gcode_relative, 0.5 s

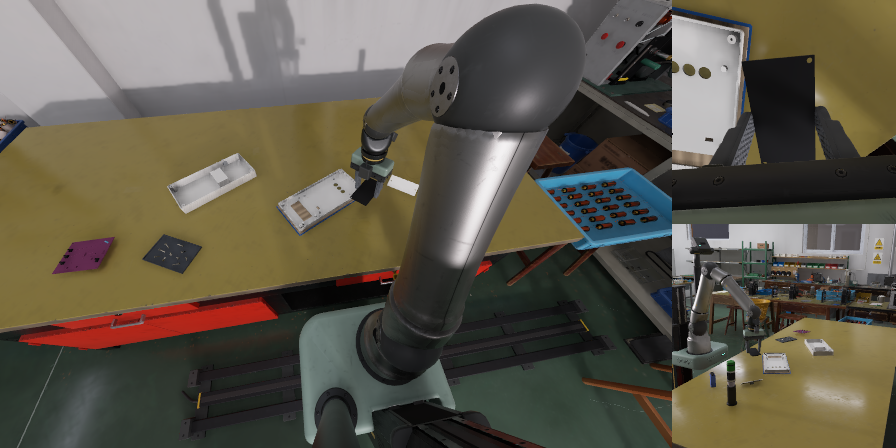R 463 -36 118, -3 2 -100, -70 -72 1, 58. Base. Camera 2 139 644, 55 -9 -83, -16 -99 0

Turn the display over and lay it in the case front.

G91 G1 X13.2 Y112.5 Z-12.9 A1.4 B-0.9 C37.4 S47.9
